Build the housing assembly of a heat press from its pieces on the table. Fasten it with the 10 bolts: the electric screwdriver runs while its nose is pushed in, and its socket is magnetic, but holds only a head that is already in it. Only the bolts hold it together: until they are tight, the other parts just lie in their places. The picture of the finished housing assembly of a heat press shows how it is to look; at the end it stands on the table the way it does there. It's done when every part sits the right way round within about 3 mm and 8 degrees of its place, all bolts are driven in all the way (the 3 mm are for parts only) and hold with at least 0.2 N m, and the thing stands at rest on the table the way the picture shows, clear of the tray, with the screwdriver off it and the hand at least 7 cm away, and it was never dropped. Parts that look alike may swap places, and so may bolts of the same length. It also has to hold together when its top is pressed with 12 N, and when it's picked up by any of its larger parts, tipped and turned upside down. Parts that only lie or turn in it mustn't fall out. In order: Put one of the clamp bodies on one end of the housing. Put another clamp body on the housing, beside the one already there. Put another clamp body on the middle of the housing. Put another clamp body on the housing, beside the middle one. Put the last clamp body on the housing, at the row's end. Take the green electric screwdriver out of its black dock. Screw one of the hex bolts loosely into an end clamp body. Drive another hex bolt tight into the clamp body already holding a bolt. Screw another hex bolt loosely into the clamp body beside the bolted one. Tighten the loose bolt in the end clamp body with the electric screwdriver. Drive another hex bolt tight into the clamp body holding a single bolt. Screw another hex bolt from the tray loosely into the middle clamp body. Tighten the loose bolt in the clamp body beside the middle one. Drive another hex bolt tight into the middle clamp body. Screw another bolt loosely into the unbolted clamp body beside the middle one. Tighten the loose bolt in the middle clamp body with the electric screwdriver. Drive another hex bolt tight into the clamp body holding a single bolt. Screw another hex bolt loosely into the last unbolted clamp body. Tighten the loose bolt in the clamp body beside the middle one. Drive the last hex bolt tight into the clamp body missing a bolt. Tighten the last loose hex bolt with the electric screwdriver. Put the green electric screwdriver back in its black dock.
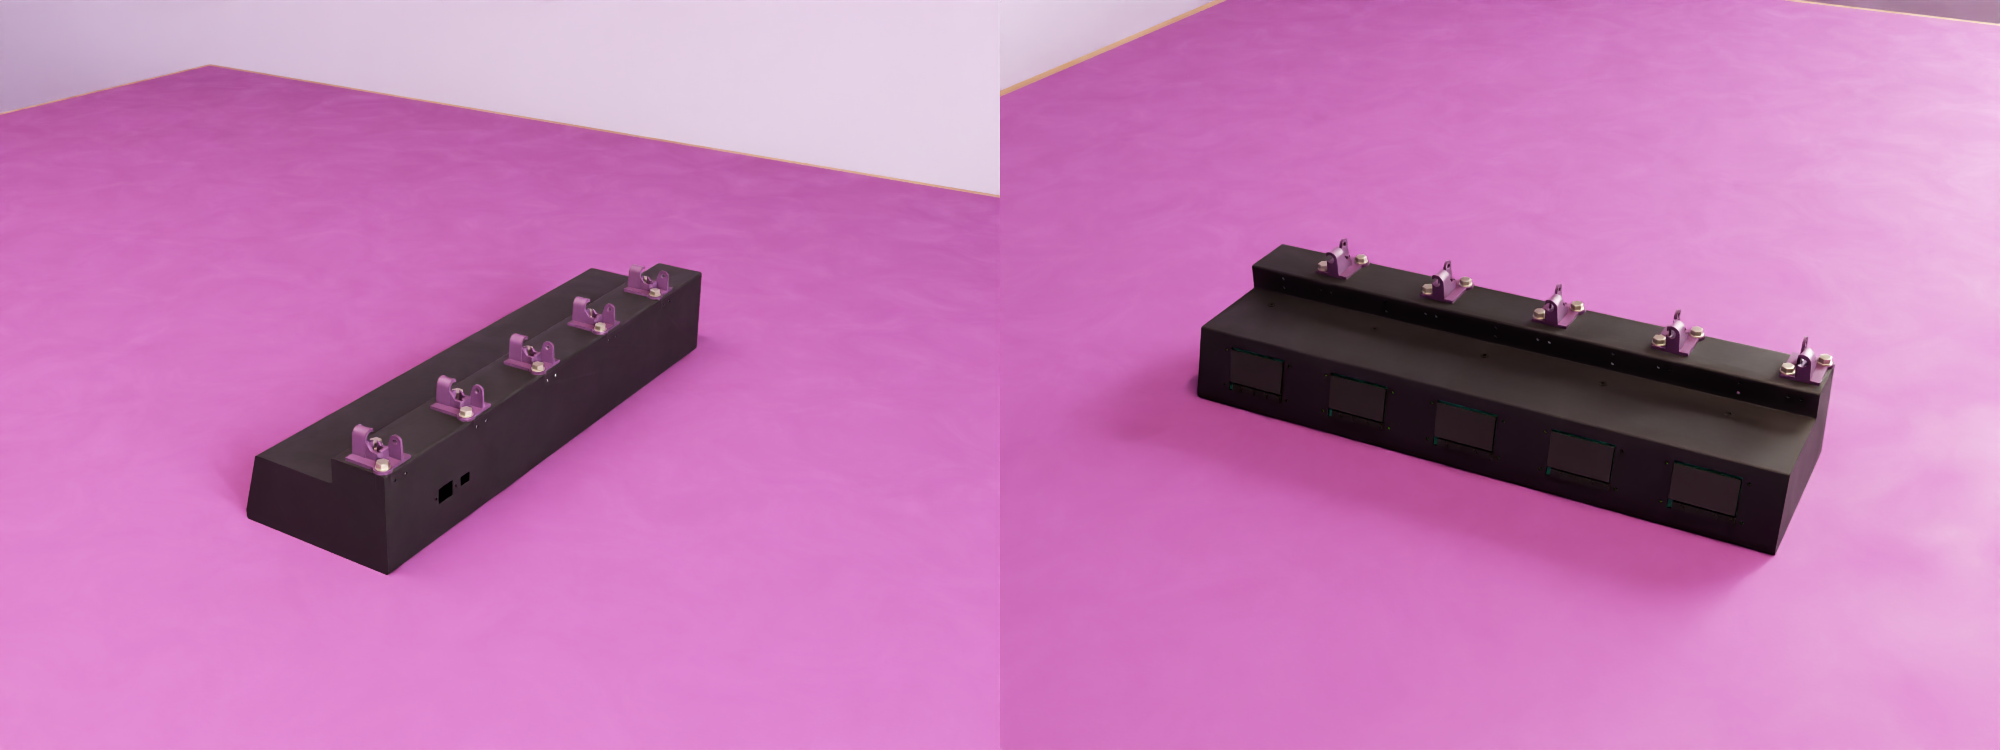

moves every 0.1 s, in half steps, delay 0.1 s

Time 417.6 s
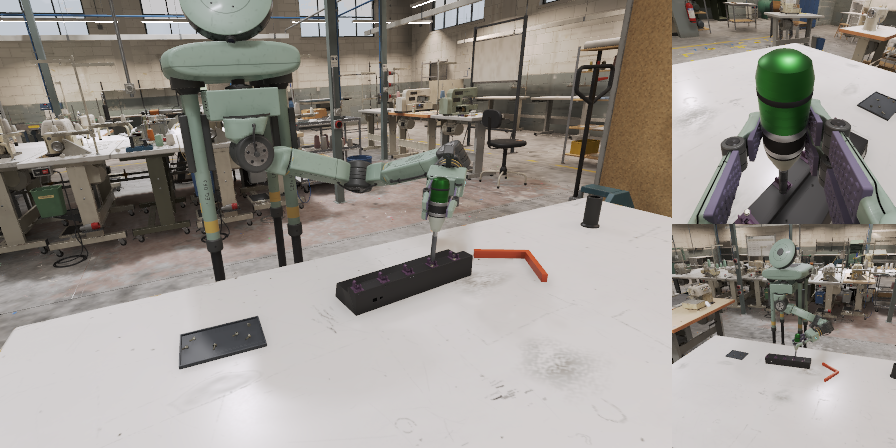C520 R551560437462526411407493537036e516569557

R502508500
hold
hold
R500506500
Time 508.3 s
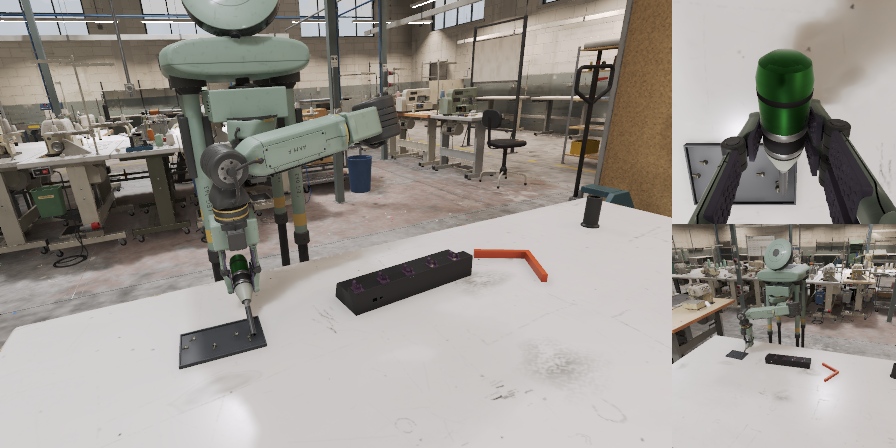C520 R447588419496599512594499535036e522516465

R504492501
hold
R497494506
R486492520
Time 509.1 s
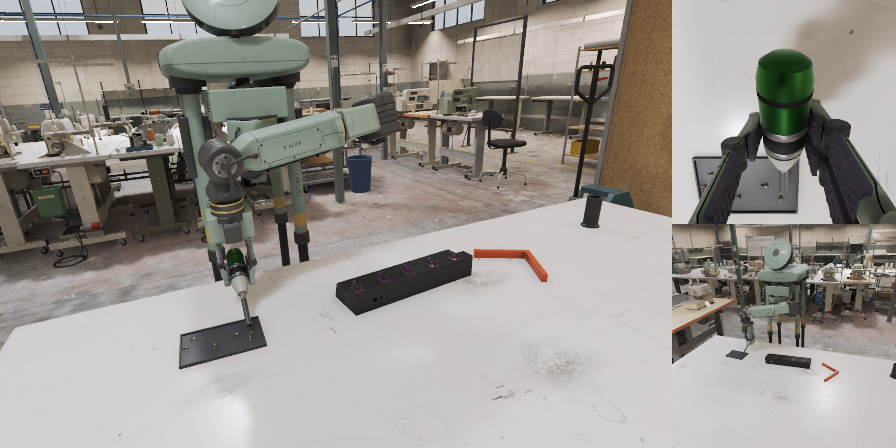C520 R444587425496599512594499535036e522515466

hold
hold
hold
hold
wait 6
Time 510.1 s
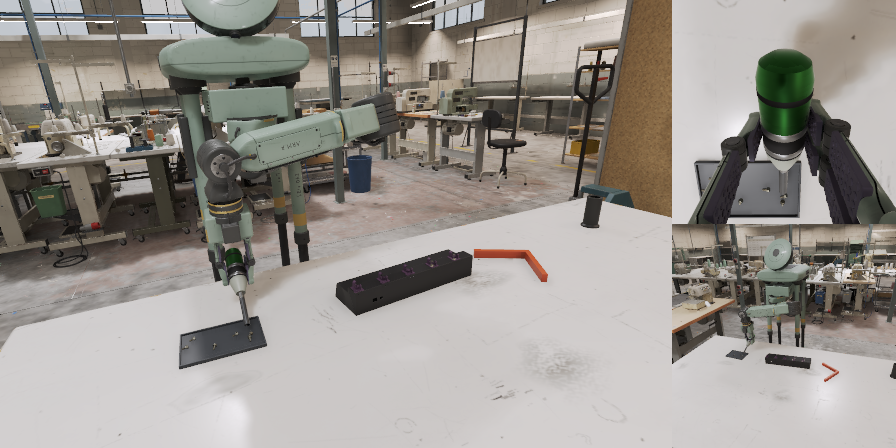C520 R443587425496599512594499535036e522515465

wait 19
R503500494501504494500
R508502487504508485500
R508504483505512479500
R508506481507516479500
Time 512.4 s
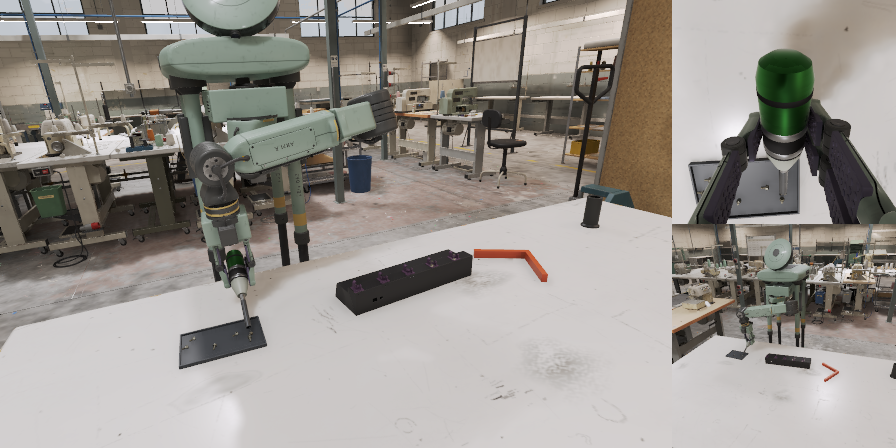C520 R444587423504599514595492531036e519513462

R508506483506512485500
R505506489501504494500
R503504496
hold
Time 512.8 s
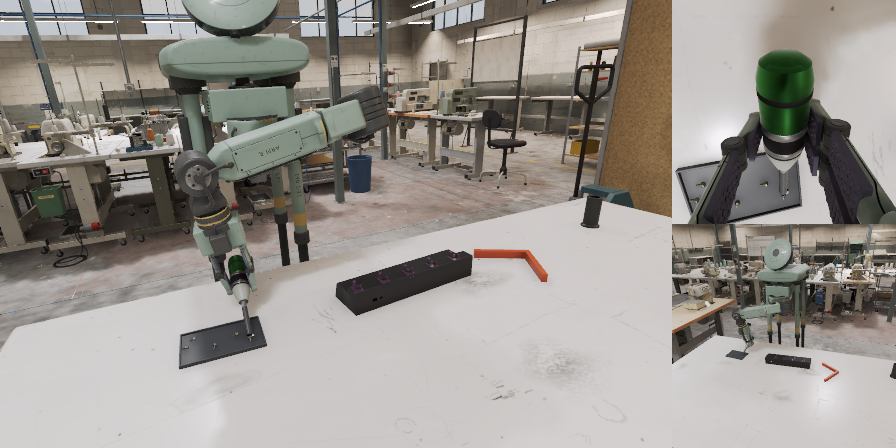C520 R446589420514598516595482524036e514511455

R500500500
hold
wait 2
R500500498
R499500494
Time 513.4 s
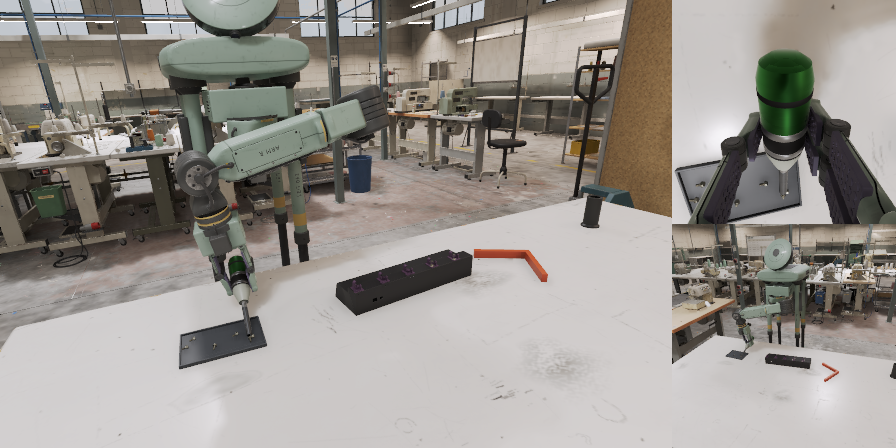C520 R446589420514598516595482524036e514511455

hold
R502500498
R504500498
R506498497
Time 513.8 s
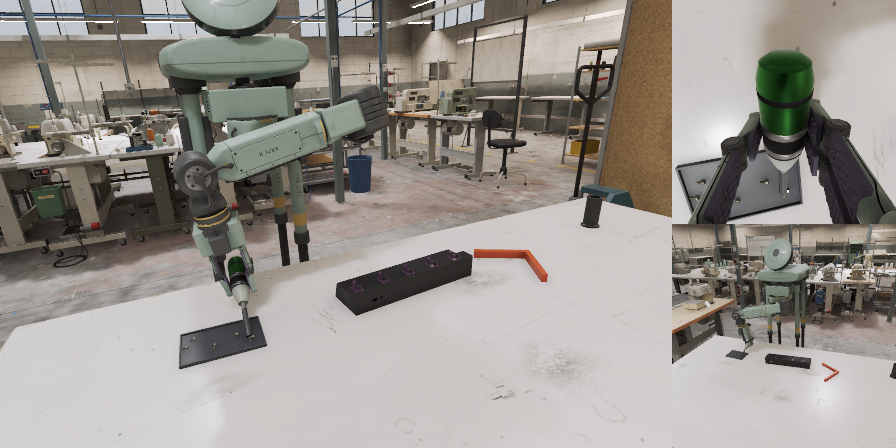C520 R446589419514598516595482524036e514511455

hold
R502498498
R499498496
R499498496
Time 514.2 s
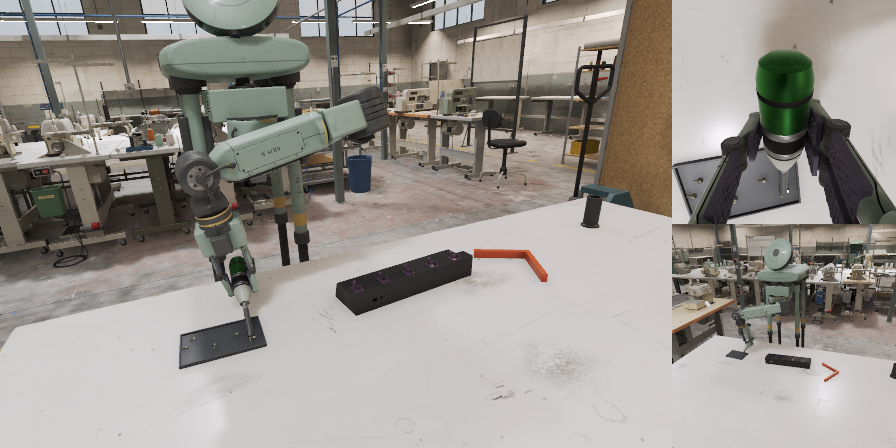C520 R447589419514598516595483524036e514511455

R499498494
R503498490
R504500485
R504500487
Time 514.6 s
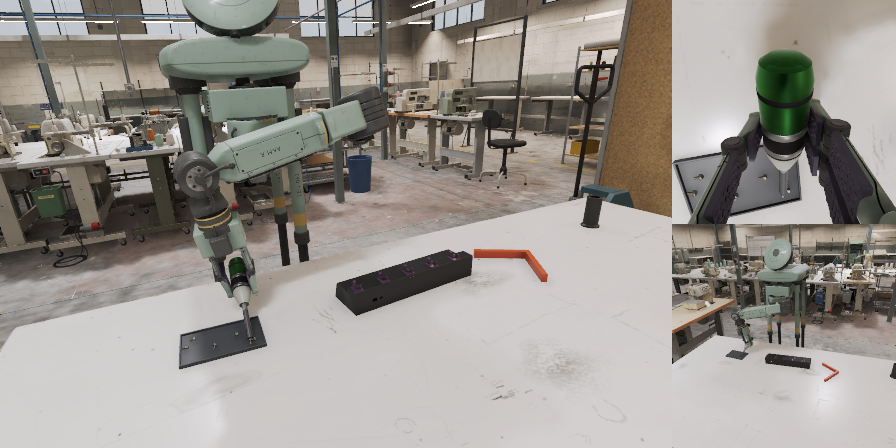C520 R447589417514598517596483524036e514512454

R503500492
R501498496
R501498496
R501498496
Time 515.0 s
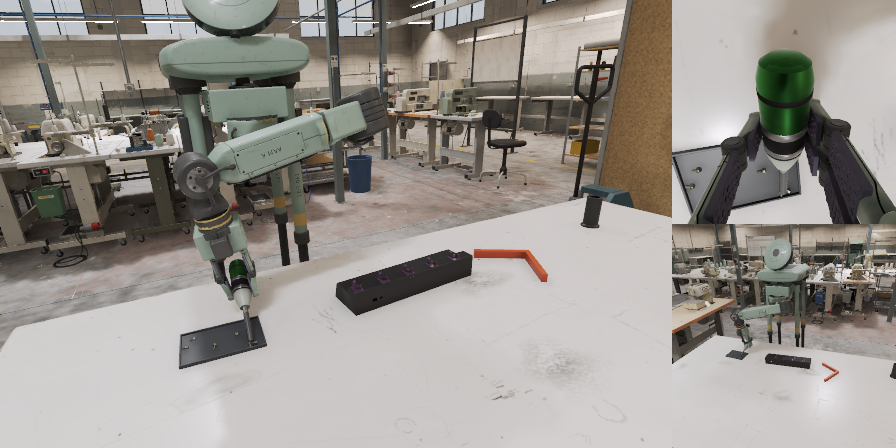C520 R447589415514598516595483524036e514512454

R501498496
R501500494
hold
hold
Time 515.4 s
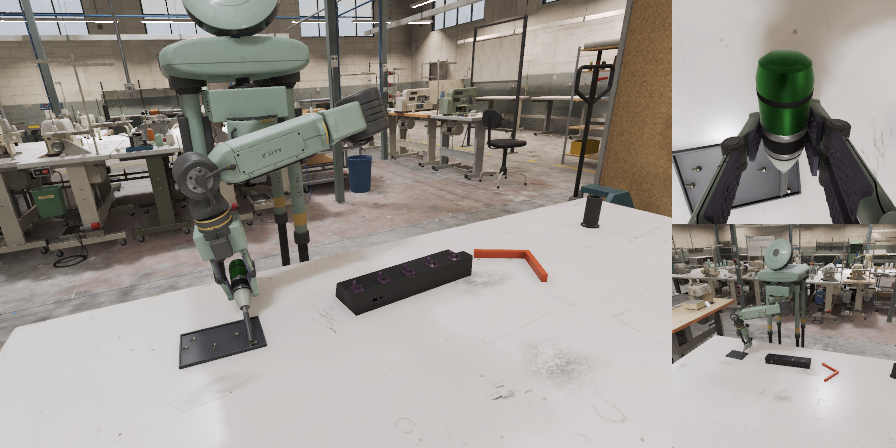C520 R448589415514598517596483524036e513512454

R502498498501504494500
R502498498504508487500
R501500496504508483500
R501500496504508481500
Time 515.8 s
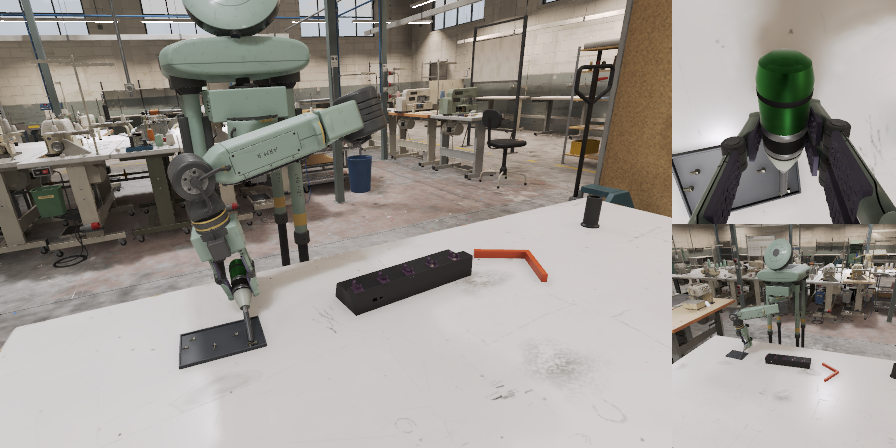C520 R448589415518597518595478521036e511511451

R501500496504506487500
hold
R502498498
hold
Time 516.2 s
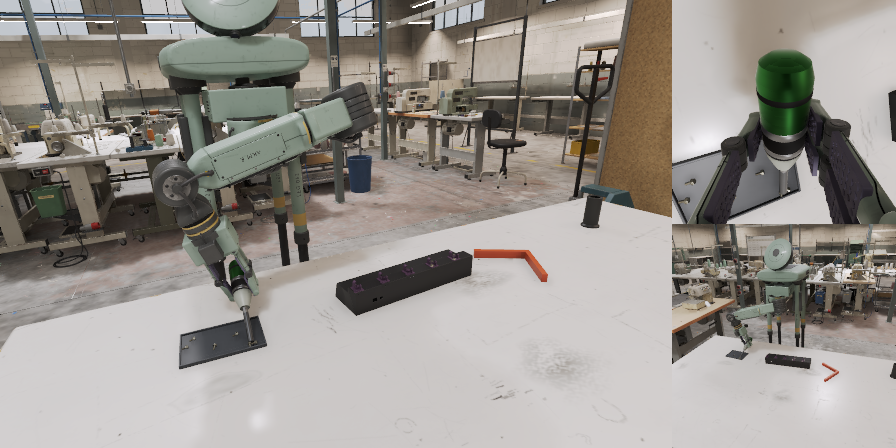C520 R448589415527594520594469516036e507509447

R500496502499502496500
R497496510499502494500
R494496515501502494500
R494496517503502494500
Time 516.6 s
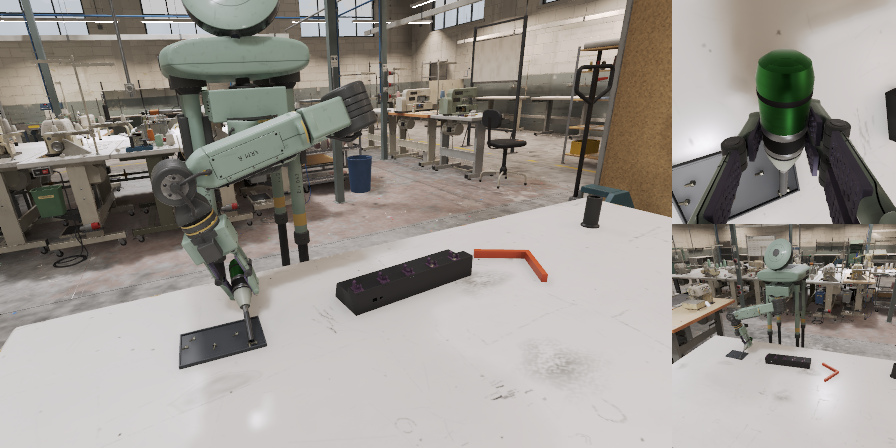C520 R447589416530594520593467515036e506509447

R495498511501502496500
R499498504
hold
hold
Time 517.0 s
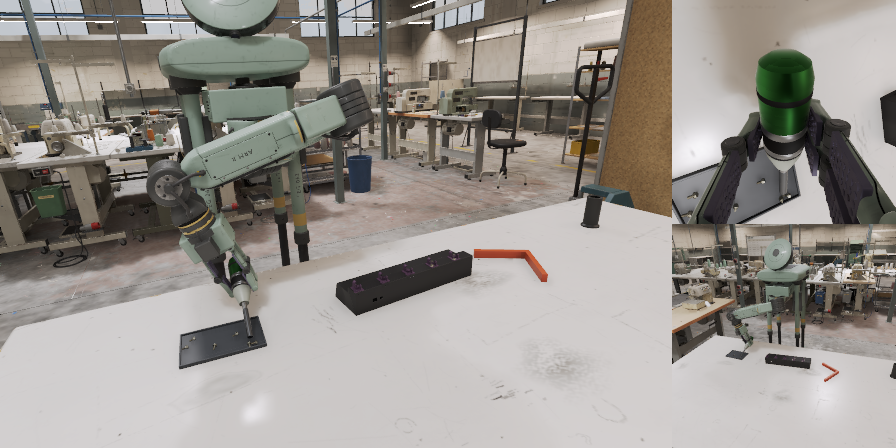C520 R447589418533592520592464514036e504508445

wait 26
R498498500
R487500494500492500500
R480500488500486500500
R487502490502488500500
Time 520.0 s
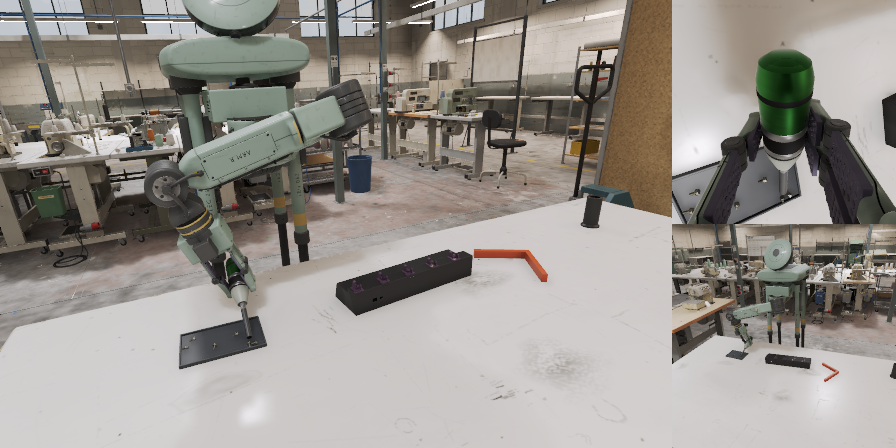C520 R445589417532592521592465517036e504508445

R495502495
R499502496
hold
R500500500
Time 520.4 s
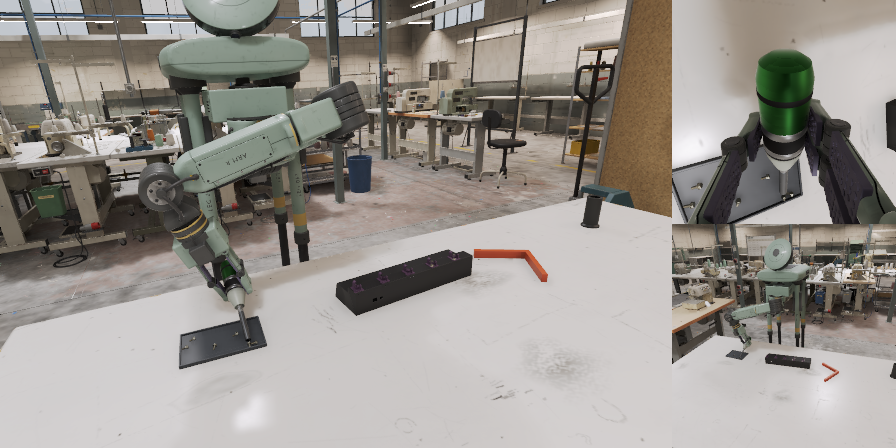C520 R444589416531592523591464521036e502509443

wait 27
R502500498
R503500494
R503500492
R503500492
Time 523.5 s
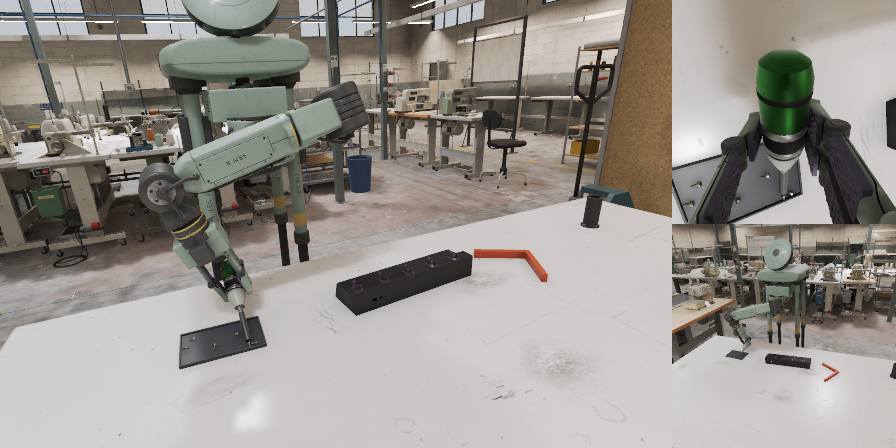C520 R444589415531592523591464521036e502509443

R501500494
R501500494
R501498496
R501500496
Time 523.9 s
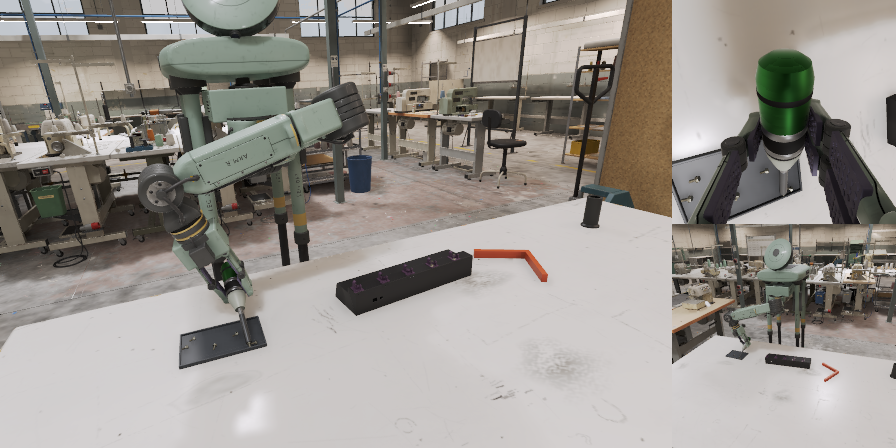C520 R445589414531592523591464521036e502509442

R501500496
R501500496
R501500496498498502500
R501500496495494509500
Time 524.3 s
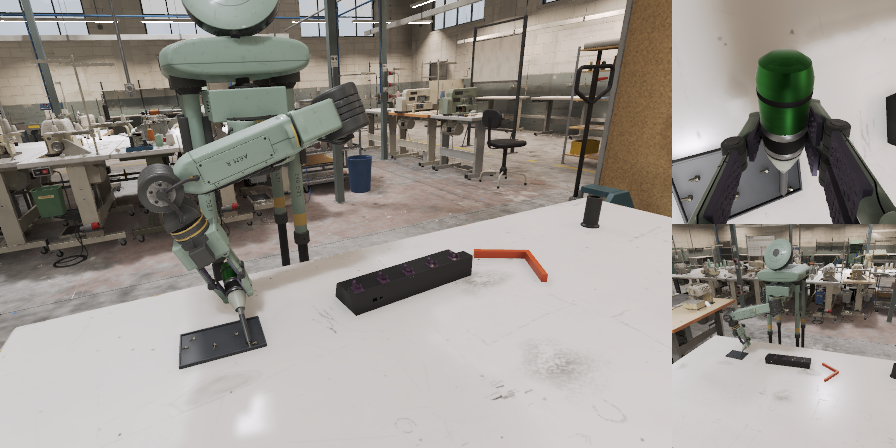C520 R445589414531592523591464521036e502509442

R502500498492492515500
R502498498492492517500
R502498498494492515500
hold
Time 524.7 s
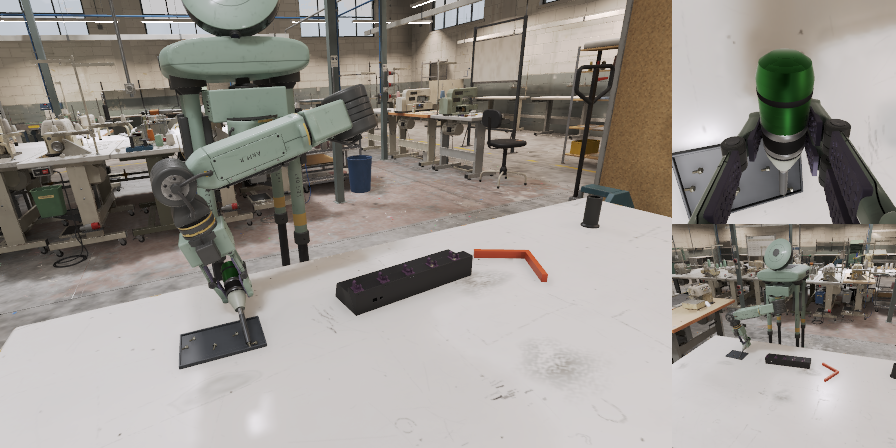C520 R445589414521596521593474526036e507511447

R502498498498498502500
R500498498
R498496500499498504500
R497494506494492515500
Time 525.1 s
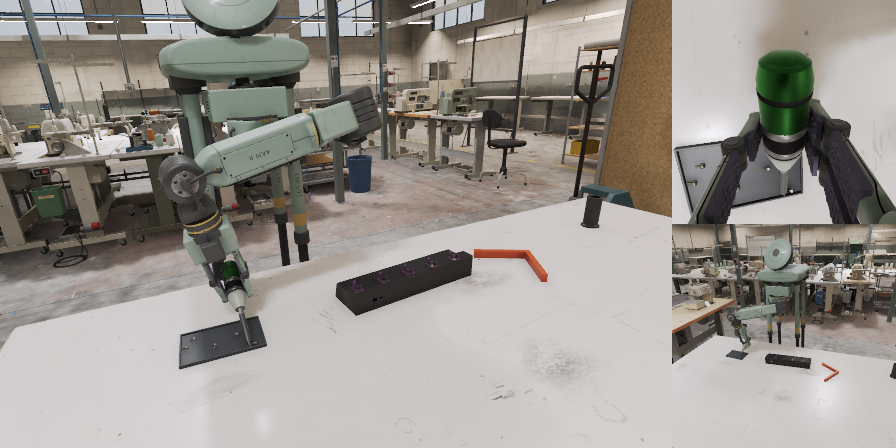C520 R445589414517597520593478529036e509511449

R497494510489488524500
R497496510489486526500
R495498511489486526500e543520555
R495500511489486528500
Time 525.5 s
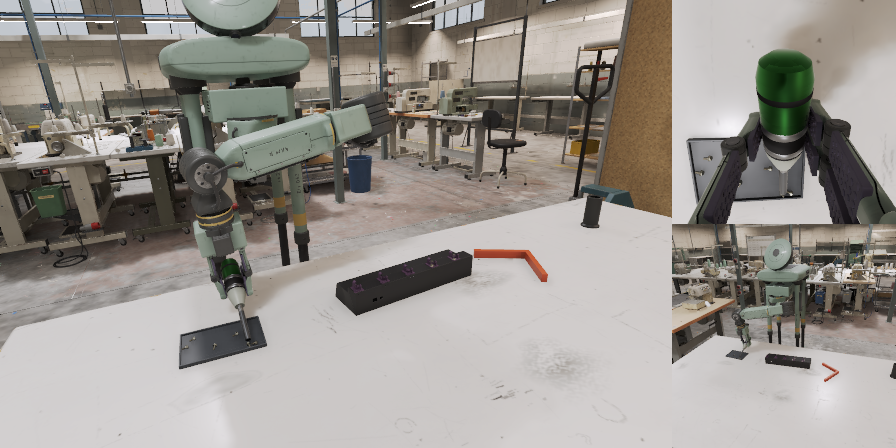C520 R444588415501599514593494537036e517515458

R497498510491488523500
R499496506496494513500
R498498502
hold
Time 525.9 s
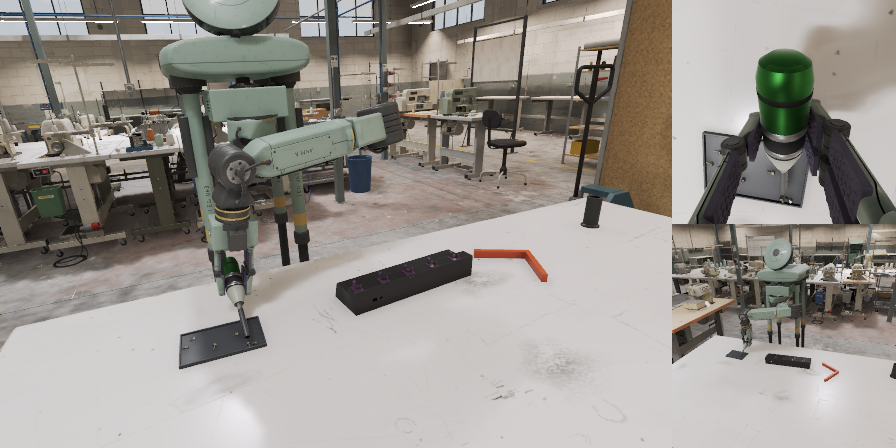C520 R443588417485599507589511544036e524519468

hold
hold
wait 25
R491498493500490500500
R471498478500470500500
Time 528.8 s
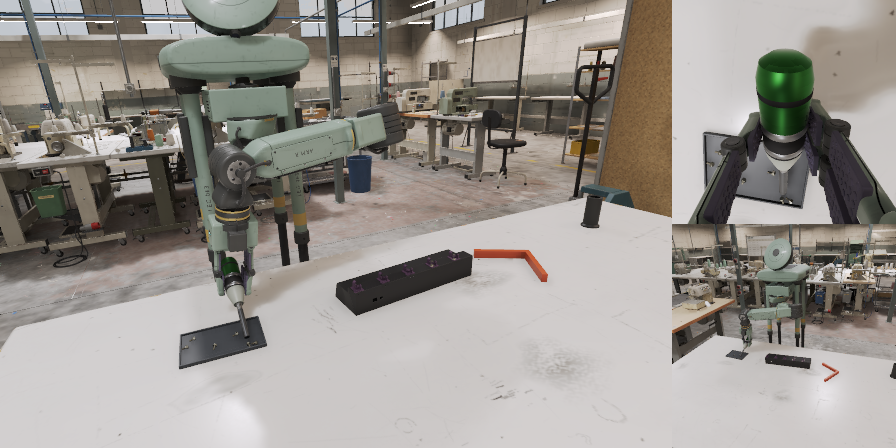C520 R443588417485599507589511544036e524520468

R464500470500462498500
R473502477500470498500
R488502485498482500500
hold
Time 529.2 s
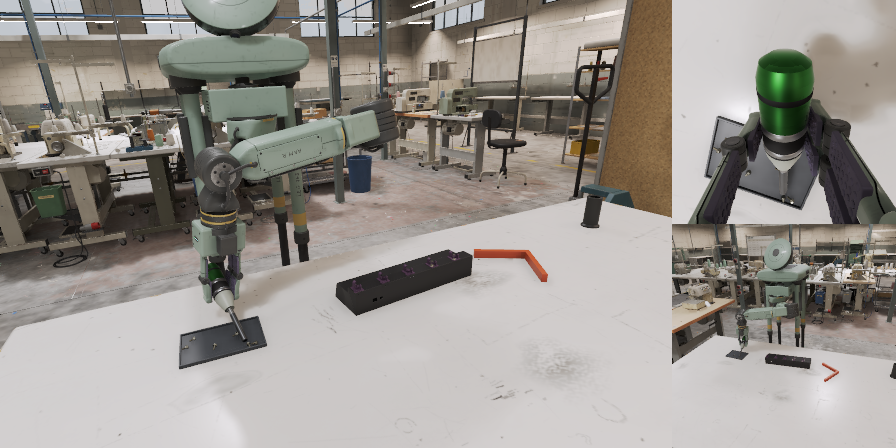C520 R437589412484599504577510563036e520517461

hold
hold
hold
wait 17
R502498498
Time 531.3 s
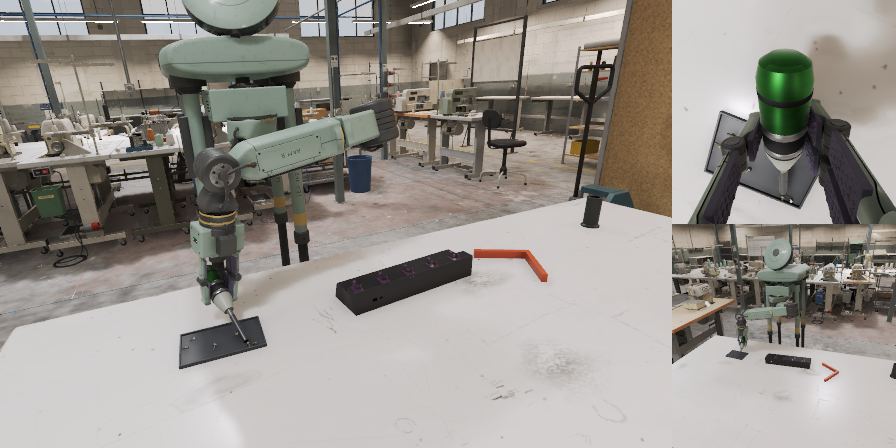C520 R437589412484599503575510565036e520517461

R505498493
R507498493
R505498495
R503498496
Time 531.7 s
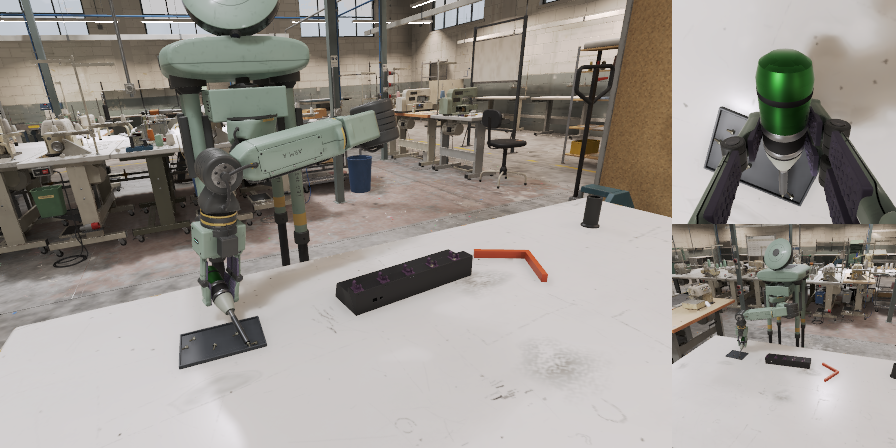C520 R438589410484599503575510565036e520517462

R503498496
hold
R503500496
hold
R502500498
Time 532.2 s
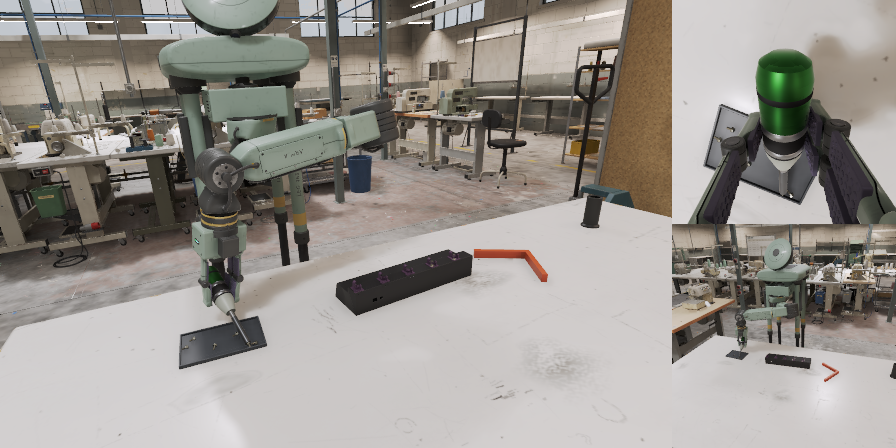C520 R438589410484599503575510565036e520518461

R502500498495498505500
R504500498491494511500
R504498498490492515500
R501500496488490516500
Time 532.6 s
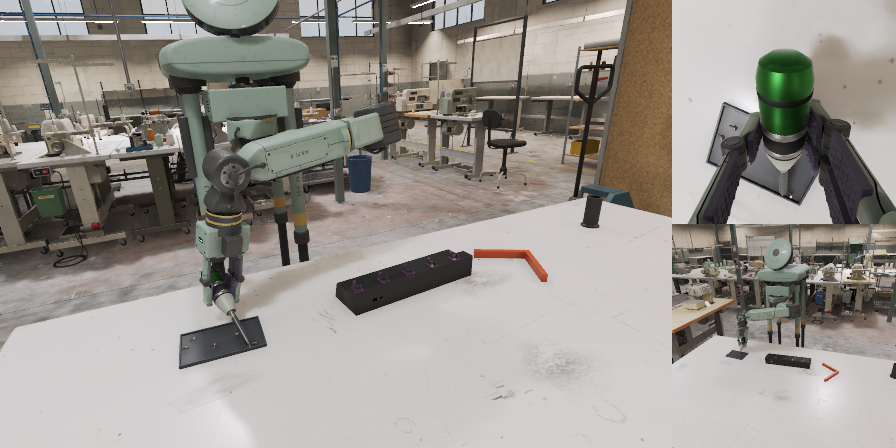C520 R438589410479598499572517567036e522519464

R501500496491494511500
hold
R500498500
R498496502500500500500
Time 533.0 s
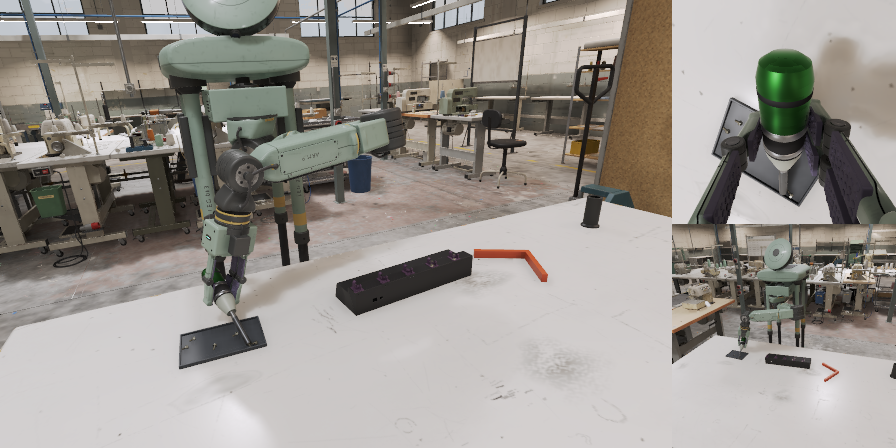C520 R439589410473596493569525569036e526522470

R495494507498498502500
R492494513497498504500
R490496515495496507500
R490496513495496507500
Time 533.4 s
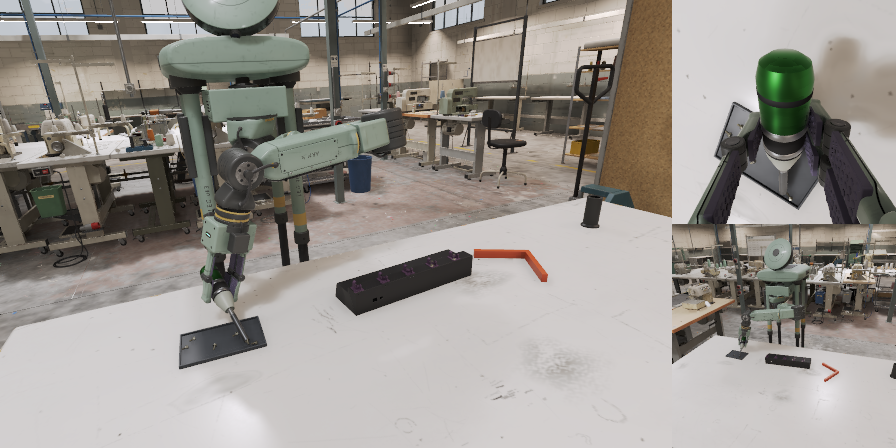C520 R437588411471595491567527569036e527522472

R493496509497498504500
hold
hold
hold
hold
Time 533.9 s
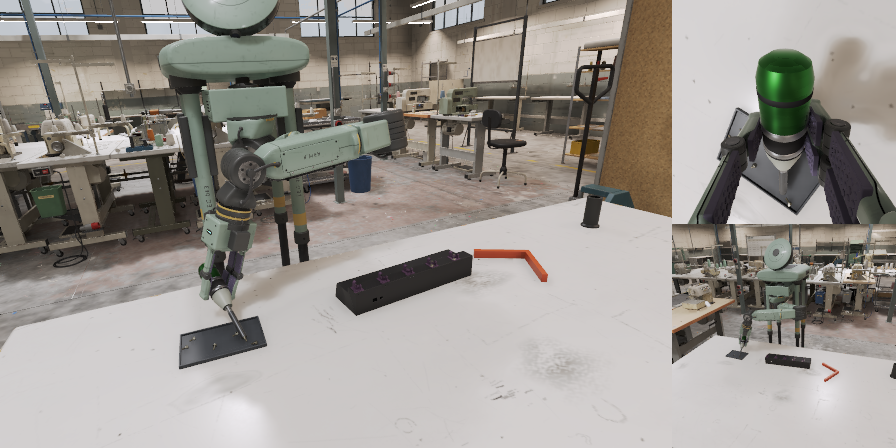C520 R436588413468594488565530569036e528523474

hold
hold
hold
hold
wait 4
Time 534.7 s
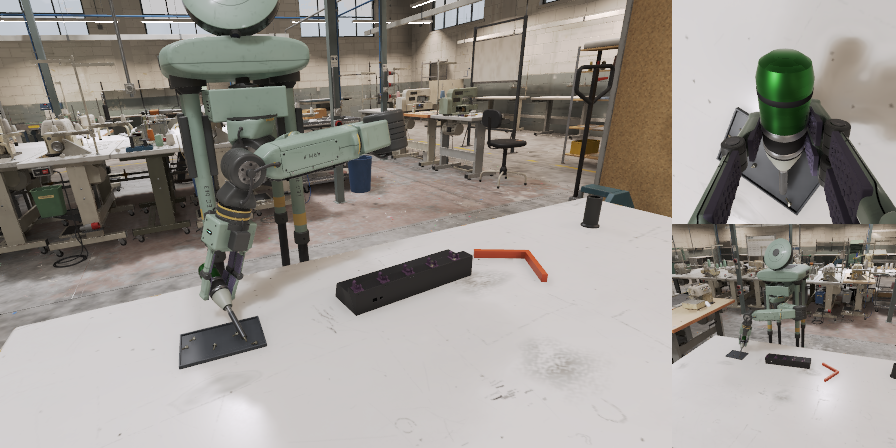C520 R436588413468594488565530569036e528523474

hold
hold
hold
hold
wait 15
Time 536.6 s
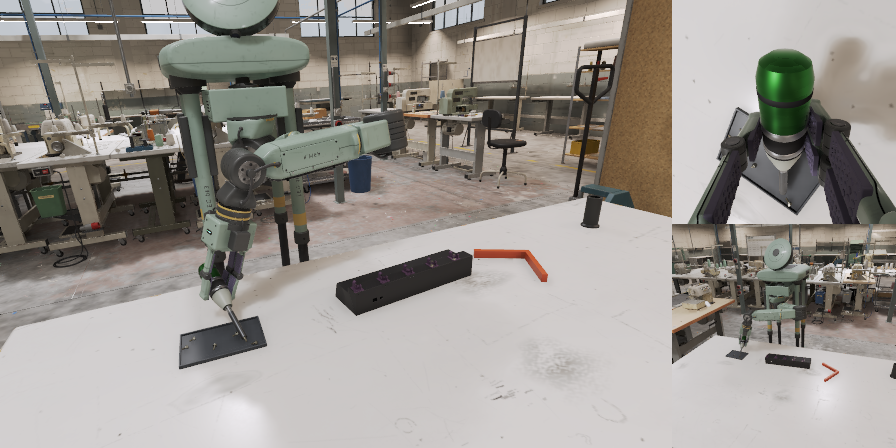C520 R436588413468594488565530569036e528523474

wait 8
R508484501
R520464501500498500500
R539452503497484504500
R553450505493466509500
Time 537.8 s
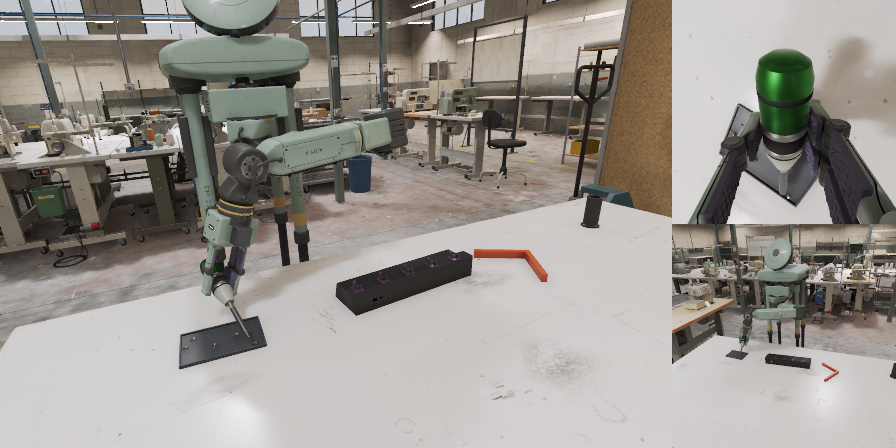C520 R438585413468594488565531570036e529522477

R567450508492454513500
R578452508492450515500e516498623
R582456508492450519500
R583458505493450521500
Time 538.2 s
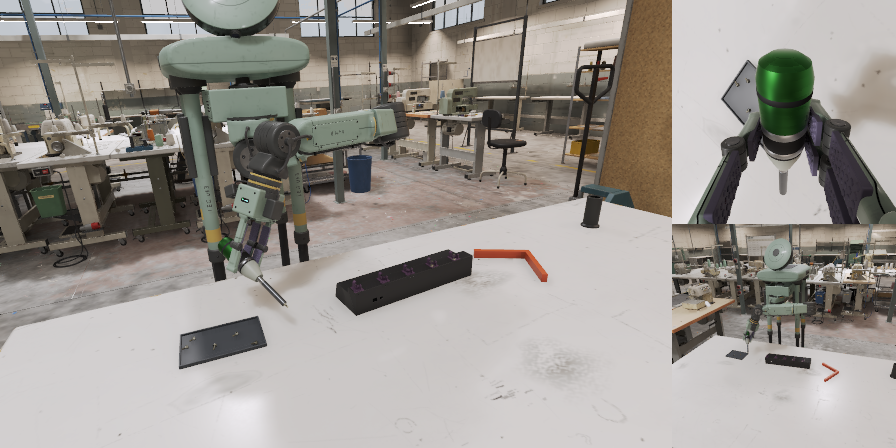C520 R453574415466590472536540584036e533521500

R585458505491452525500
R588460509491452527500
R586464509492454529500
R586466507492456529500
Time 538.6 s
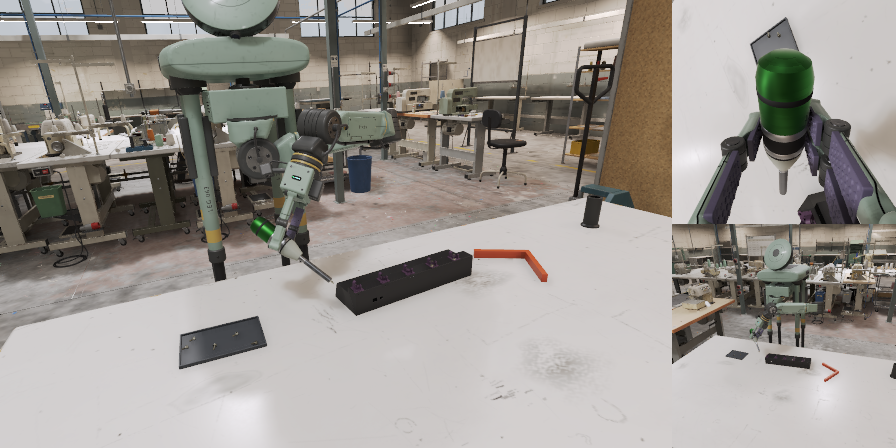C520 R472565416464581453495548587036e532528526

R590466509492456533500
R590466511492458535500
R590466509493460539500e471542560
R590466509491462541500
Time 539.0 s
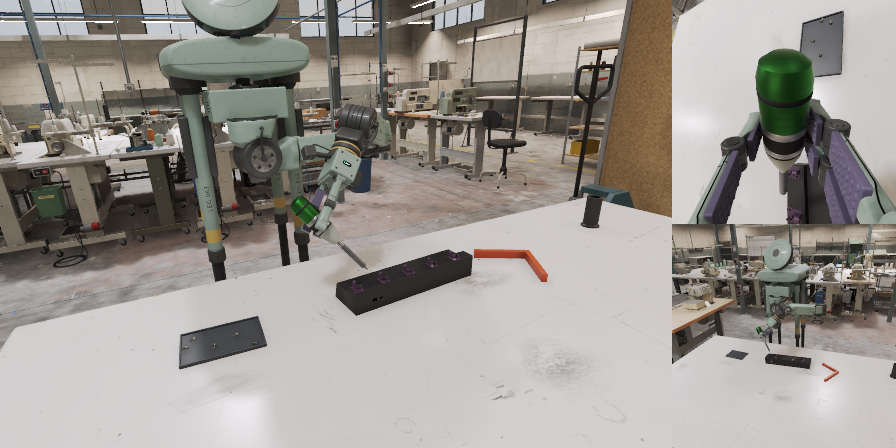C520 R491558418463568437455547576036e526538544

R594470510491462543500
R594478510492464545500
R594478508492468547500
R584482507492472547500
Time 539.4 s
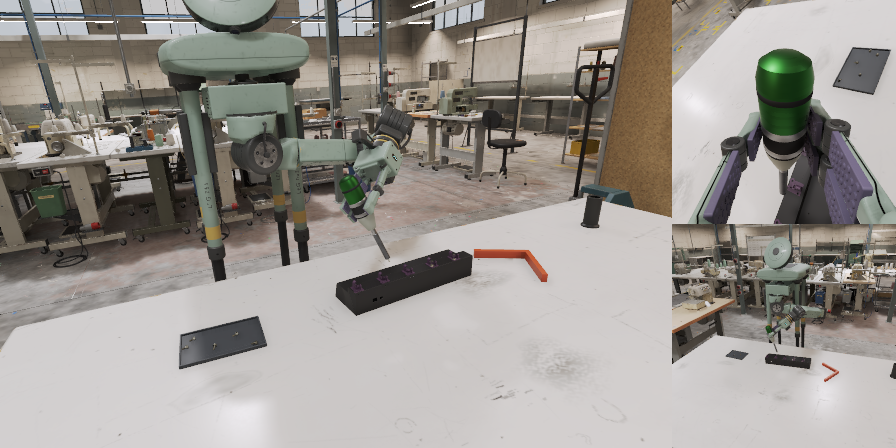C520 R512551420463551422422529556036e520549553

R573490507494476545500
R563500506493480539500
R545510504495488525500
R527516503
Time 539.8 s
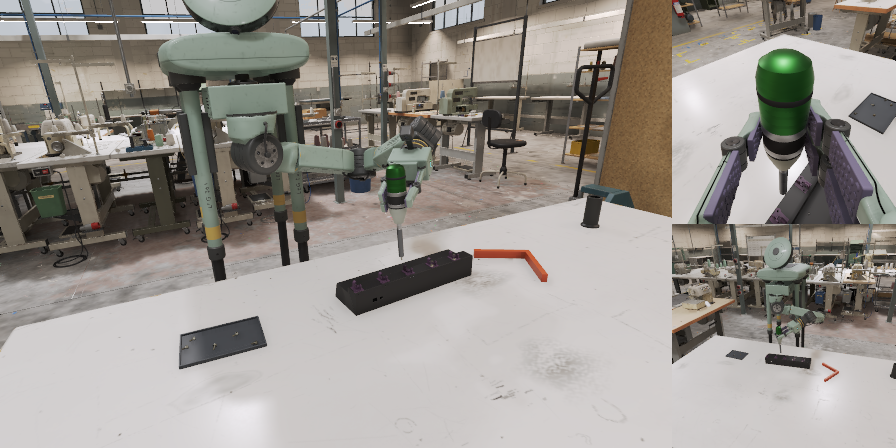C520 R529549422464534413408502539036e517559554

R512510500
hold
hold
hold
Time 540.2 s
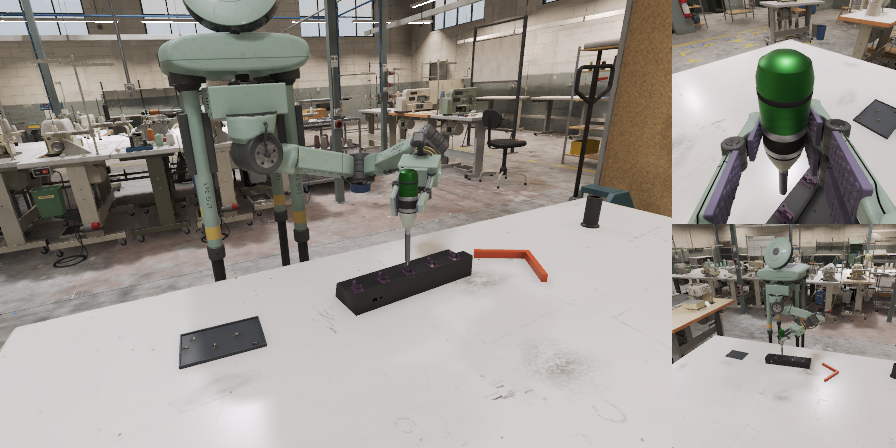C520 R532552422464532412407499538036e517561553

hold
hold
hold
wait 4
R500500502
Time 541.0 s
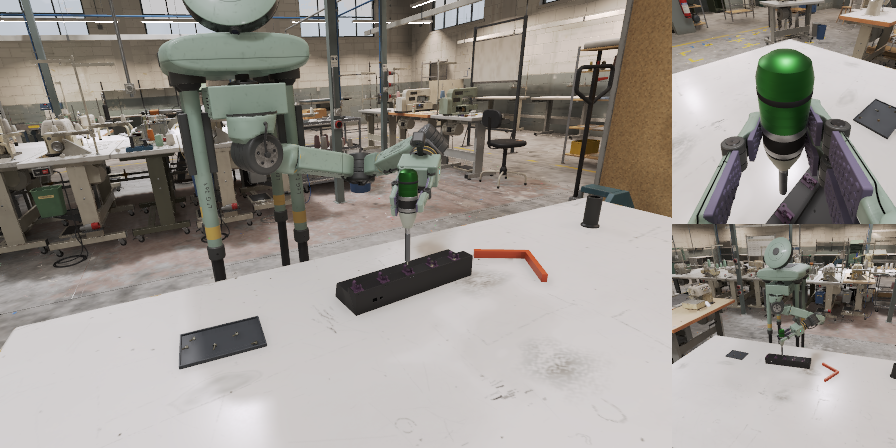C520 R532552422464532412407499538036e517561553

hold
hold
R500498500
hold
R501502504
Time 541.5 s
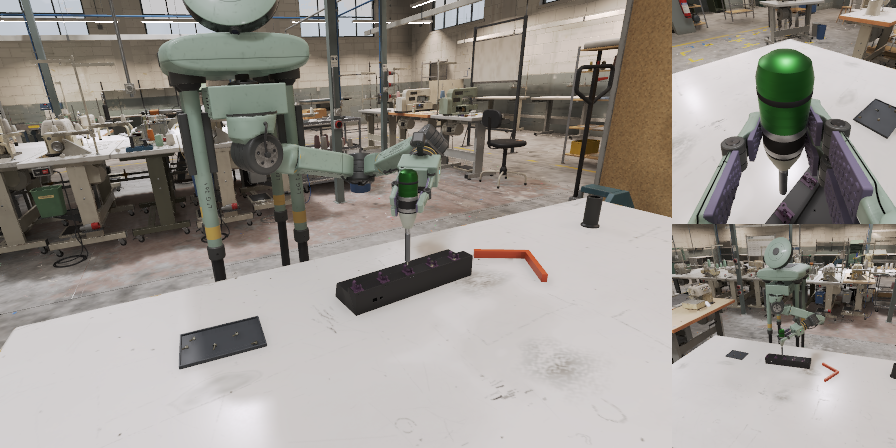C520 R532552422464532412407499538036e517561554

R501506506
R501508508
R501508506
R501508504
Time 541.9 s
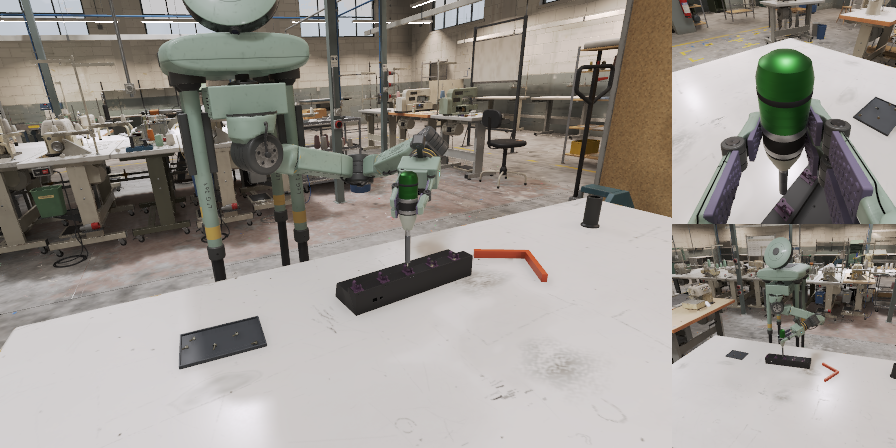C520 R533553424464532412407499538036e516562554

R501510504
R501510504
R500510502
R500508500
